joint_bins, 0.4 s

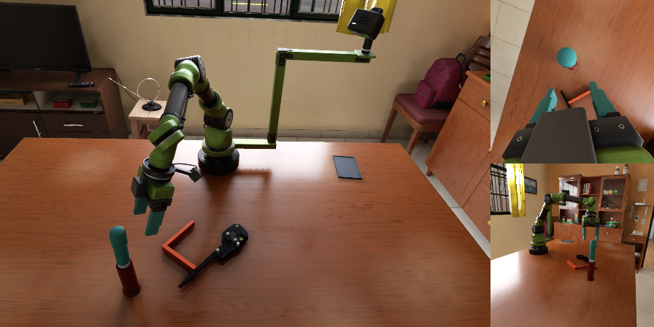R joints 26 33 25 68 -55 83 35, 526 -158 234, 18 -29 -94, -85 -53 0, 66. Camera 1037 26 797, -79 7 -61, 4 100 5

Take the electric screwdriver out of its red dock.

130 144 124 107 127 130 116 186
